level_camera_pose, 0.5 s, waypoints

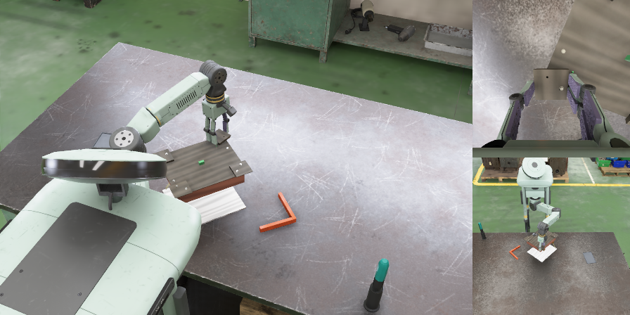R -77 1242 1432, 4 100 -4, -67 0 -74, 58. Base. Camera 1448, -1 69 73, 100 1 0
R481810608504600496433500426058 B500500500

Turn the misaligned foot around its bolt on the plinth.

R481812608504600496434500425045
